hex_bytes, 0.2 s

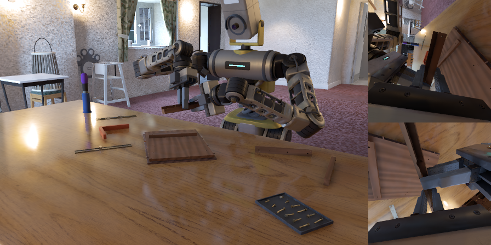R -4 226 1063, 1 89 -45, 57 -37 -73, 13. L 35 227 1083, -58 38 72, 23 93 -30, 24. Base. Camera 1151, 0 26 97, 100 0 0

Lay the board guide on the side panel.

800800800800800800FF180080080080080080090C800800800
